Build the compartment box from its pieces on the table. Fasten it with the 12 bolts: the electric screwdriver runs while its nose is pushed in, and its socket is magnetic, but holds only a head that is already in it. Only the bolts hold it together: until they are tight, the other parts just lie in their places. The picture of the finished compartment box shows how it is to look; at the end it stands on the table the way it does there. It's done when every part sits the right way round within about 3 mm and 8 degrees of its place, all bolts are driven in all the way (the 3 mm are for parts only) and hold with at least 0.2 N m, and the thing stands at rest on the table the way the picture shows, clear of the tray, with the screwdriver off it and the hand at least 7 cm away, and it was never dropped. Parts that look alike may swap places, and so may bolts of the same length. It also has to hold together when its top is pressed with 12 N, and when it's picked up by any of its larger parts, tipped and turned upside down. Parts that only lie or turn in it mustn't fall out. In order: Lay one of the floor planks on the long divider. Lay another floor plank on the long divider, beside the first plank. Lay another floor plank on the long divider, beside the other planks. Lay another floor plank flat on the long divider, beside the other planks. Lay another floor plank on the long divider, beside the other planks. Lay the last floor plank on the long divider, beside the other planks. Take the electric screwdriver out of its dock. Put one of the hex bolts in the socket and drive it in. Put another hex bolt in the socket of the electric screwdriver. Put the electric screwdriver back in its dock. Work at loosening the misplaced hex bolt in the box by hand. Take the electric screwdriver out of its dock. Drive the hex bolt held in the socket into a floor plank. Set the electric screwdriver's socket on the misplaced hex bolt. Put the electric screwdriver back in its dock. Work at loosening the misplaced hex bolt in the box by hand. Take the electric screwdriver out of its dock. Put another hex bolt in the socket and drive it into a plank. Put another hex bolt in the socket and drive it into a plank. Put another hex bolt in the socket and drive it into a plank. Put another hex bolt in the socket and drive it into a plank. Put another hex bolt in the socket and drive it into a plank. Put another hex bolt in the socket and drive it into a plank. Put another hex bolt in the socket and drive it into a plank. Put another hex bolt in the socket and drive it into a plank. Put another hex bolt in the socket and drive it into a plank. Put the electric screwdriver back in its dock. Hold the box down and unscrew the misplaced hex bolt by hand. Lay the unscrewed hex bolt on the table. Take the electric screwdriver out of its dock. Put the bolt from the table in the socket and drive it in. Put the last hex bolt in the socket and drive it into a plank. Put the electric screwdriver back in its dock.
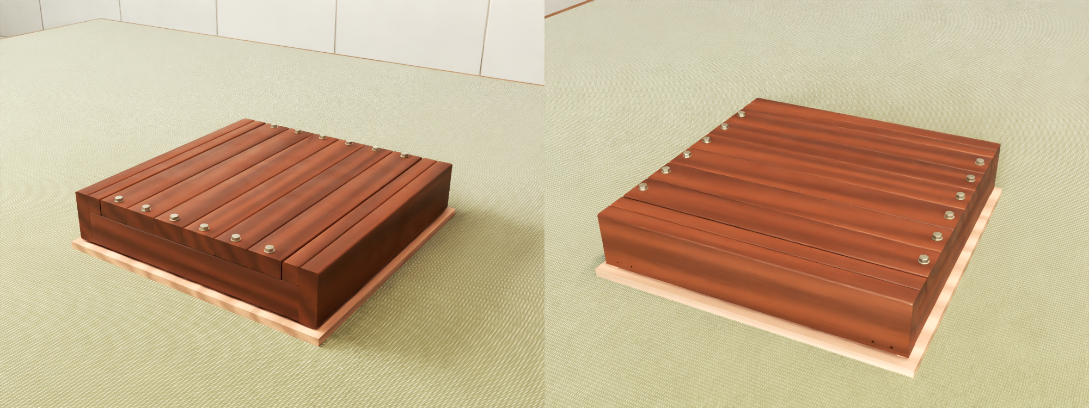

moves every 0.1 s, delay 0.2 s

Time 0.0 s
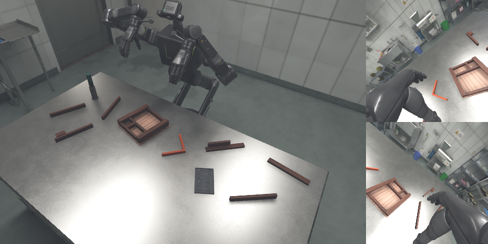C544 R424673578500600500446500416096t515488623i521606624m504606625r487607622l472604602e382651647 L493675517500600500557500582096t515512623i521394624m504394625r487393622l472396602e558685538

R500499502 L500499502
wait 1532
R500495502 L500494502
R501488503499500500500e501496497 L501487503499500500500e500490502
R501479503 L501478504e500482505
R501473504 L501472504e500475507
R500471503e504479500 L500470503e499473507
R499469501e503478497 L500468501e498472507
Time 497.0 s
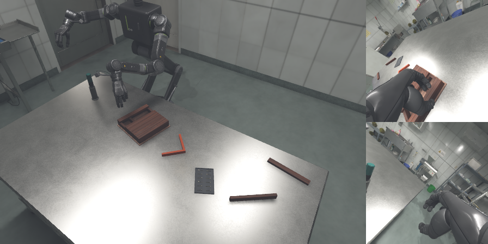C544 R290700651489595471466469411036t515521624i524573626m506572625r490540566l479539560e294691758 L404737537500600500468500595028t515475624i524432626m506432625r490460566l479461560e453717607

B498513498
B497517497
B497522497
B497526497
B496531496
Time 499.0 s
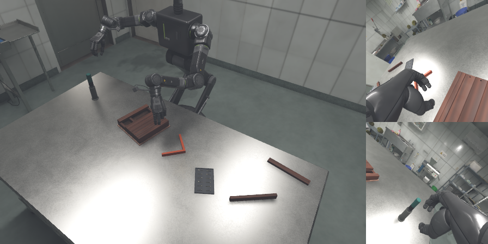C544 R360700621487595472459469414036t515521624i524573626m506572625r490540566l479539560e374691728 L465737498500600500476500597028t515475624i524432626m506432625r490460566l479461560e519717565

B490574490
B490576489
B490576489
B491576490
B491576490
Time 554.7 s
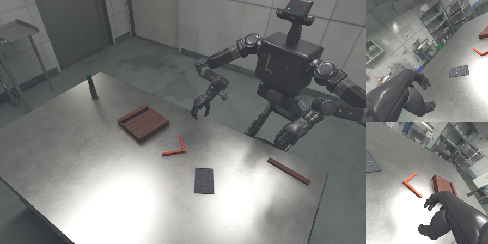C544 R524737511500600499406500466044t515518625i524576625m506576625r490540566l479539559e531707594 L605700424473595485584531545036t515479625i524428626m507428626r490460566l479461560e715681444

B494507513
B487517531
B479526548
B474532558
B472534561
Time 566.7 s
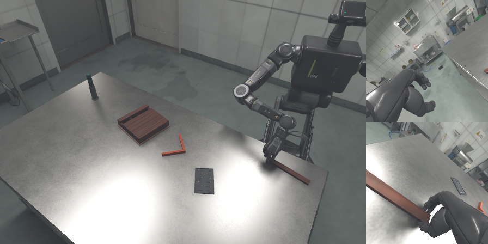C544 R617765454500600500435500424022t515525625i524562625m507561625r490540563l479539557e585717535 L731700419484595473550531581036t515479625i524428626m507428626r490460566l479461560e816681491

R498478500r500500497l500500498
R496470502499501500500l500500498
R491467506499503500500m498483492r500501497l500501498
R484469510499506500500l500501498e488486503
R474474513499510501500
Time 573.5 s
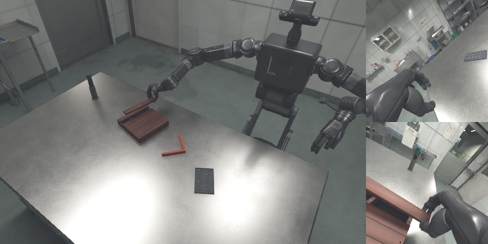C544 R450742557476597502431482570022t514524625i524561625m505561625r490543556l478542550e519695605 L641700417478595478570531565036t515479625i524428626m507428626r490460566l479461560e743681465

R501508500
hold
R500500500
hold
hold
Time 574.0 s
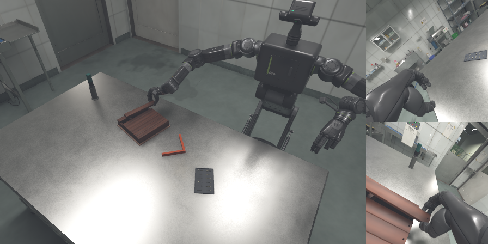C544 R450749557476597501432482571022t514524625i524561625m505561625r490543556l478542550e520698604 L641700417478595478570531565036t515479625i524428626m507428626r490460566l479461560e743681465

Ri497485494
hold
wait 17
Rt503533488
hold
hold
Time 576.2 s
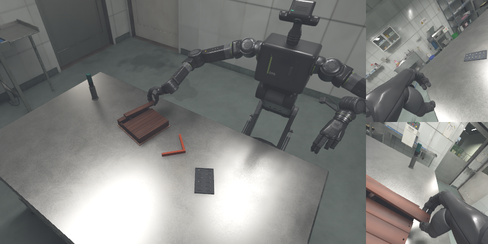C544 R450749557476597501432482571022t514525625i523561625m505561625r490543556l478542550e520698604 L641700417478595478570531565036t515479625i524428626m507428626r490460566l479461560e743681465

hold
hold
hold
hold
hold
hold
hold
hold
hold
hold
Rt503533488
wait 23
R501500501
R501503502499499501500
R500506503498499501500
R500506503498499501500
R501505501
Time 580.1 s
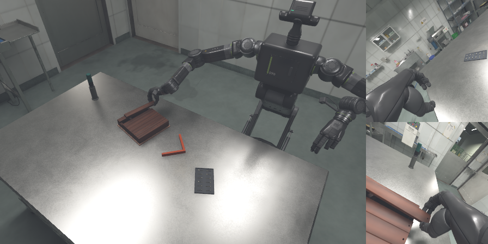C544 R450750557476597501431482570022t514525625i523561625m505561625r490543556l478542550e520698605 L641700417478595478570531565036t515479625i524428626m507428626r490460566l479461560e743681465

R501504500t502533488
R501503499
R502501499499500499500m500482491
R502500498498499498500t503533489
R501500500497499497500
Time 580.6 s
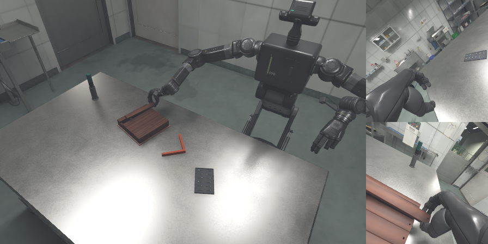C544 R450753558475597499431483570022t513525625i523561625m505561625r490543556l478542550e521698606 L641700417478595478570531565036t515479625i524428626m507428626r490460566l479461560e743681465

R500502500495499495500t505535487m501483493
R499502501494499494500m501485494
R499502501494499494500
R499501501496500495500m499483492
R499501501497500495500t503529489i498485495m499482491
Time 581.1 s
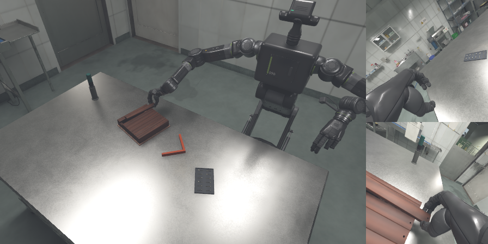C544 R451754558482598492429492570016t514529624i523560625m506560625r490544555l478542550e521697607 L641700418478595478570531565036t515479625i524428626m507428626r490460566l479461560e743681465

R499501500500500495500
R499502500502499496500
R500502499503499497500i498486494
R500500499503500497500
R500499499
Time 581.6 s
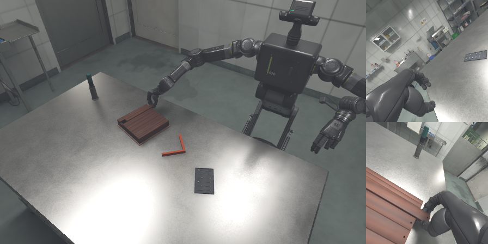C544 R450755558491599490429501570016t515529624i523560625m507560626r490544555l479542550e520698606 L641700417478595478570531565036t515479625i524428626m507428626r490460566l479461560e743681465

Rt502520494i499491497m498488494
Rt500505499i500498500m499498499
Rt500499500i500501500m500501500
Ri500502500m501502500
Rt500499500i500502500m501503500
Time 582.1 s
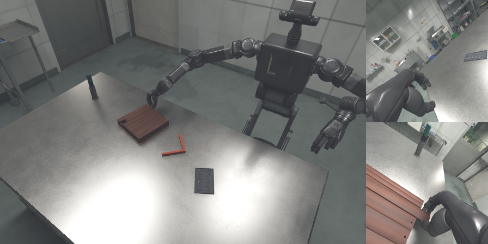C544 R450756558494599492429501570017t515528624i524560625m507560626r490544555l479542550e520698604 L641700417478595478570531565036t515479625i524428626m507428626r490460566l479461560e743681465

Rt500498500i500503500m500503500
Rt500494500i500507500m500508500r500499503l500499503
Rt500493500i500509500m499509500r500499505l500497505
Rt500497500r500499505l500497506
Rr500499505l500499505
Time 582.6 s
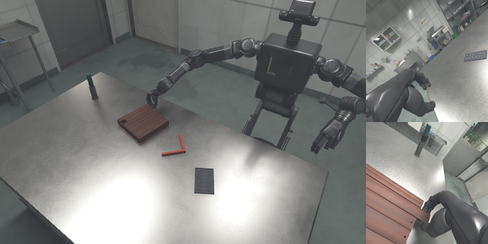C544 R450756558493599492429501570026t514525624i524565625m508565626r490543556l479542551e520698604 L641700417478595478570531565036t515479625i524428626m507428626r490460566l479461560e743681465

Rm499501499r500499504l500500504
Rr500498504
hold
Rr500499502
hold
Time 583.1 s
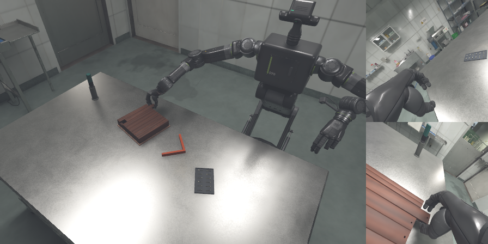C544 R450756558493599492429501570036t514521624i524572625m506572625r490541564l479539559e520698604 L641700417478595478570531565036t515479625i524428626m507428626r490460566l479461560e743681465

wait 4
R504499503
R509499508
R515499513
R517499515
R517500513499500502500
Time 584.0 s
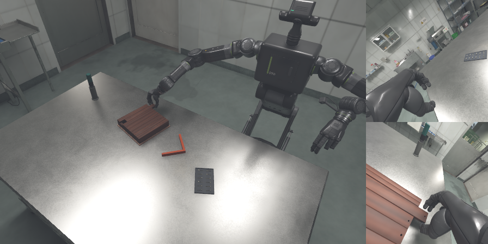C544 R452756560493599492429501570036t514521624i524572625m506572625r490540566l479539559e521697606 L641700417478595478570531565036t515479625i524428626m507428626r490460566l479461560e743681465

R515502507497500504500
R513504499495500505500
R511505494494501506500
R508504492495501506500e501496504
R502503492496501504500
